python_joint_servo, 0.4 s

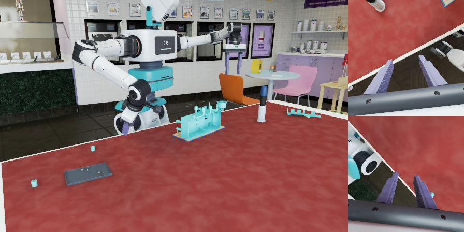R joints 87 80 -111 82 -66 102 -16, 255 -467 93, -57 32 -76, 12 -88 -47, 40. L joints 103 56 -88 102 -80 100 4, 450 280 259, 0 0 -100, -69 -72 0, 66. Torso joints 355. Base. Camera 960 -1222 462, -51 81 -30, 85 53 -1
right.servo_j([1.522, 1.388, -1.938, 1.439, -1.157, 1.775, -0.272])
right.gripper.move(0.040)
left.servo_j([1.789, 0.970, -1.541, 1.789, -1.405, 1.745, 0.073])
left.gripper.move(0.066)
torso.move(0.355)
base.move(0.000, 0.000, 0.000)

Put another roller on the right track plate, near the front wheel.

right.servo_j([1.429, 1.448, -1.990, 1.282, -1.231, 1.768, -0.064])
